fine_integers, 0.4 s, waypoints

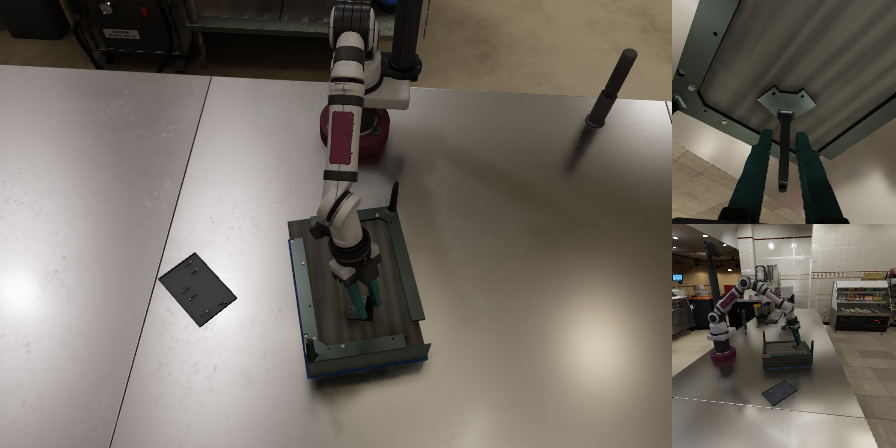R 525 56 126, 24 24 -94, -71 70 0, 24. Camera 981 36 1108, -54 -5 -84, -8 100 0
52487,5640,12580,-10893,25981,1940,2435

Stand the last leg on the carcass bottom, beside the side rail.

52501,5613,12579,-10745,25998,1882,35
